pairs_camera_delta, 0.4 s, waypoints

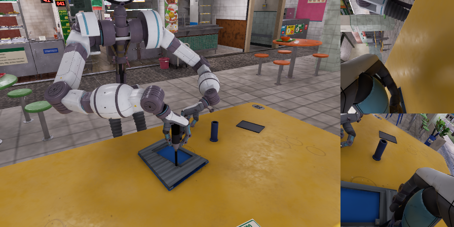R 26 126 1048, -4 91 41, 94 -11 32, 20, tips 22 32 152, 33 68 153, 8 78 154. L 94 81 1383, -26 83 -49, 94 12 -32, 0, tips 24 -51 133, 28 -66 135, 9 -55 81. Base. Camera 1458, -3 -91 -42

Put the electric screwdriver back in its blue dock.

R: position x=+0 y=-1 z=+0 rotation rx=-0.1 ry=+0.0 rz=+0.0 grip=-15 thumb thumb_x=+0 thumb_y=+29 thumb_z=-9 index index_x=-2 index_y=-8 index_z=-3 middle middle_x=-1 middle_y=-20 middle_z=-10 | L: position x=+0 y=+0 z=+0 thumb thumb_x=+1 thumb_y=-3 thumb_z=-1 index index_x=+0 index_y=+2 index_z=-1 middle middle_x=+0 middle_y=+0 middle_z=+0 | base forward=+0 left=+0 turn_left=+0.0
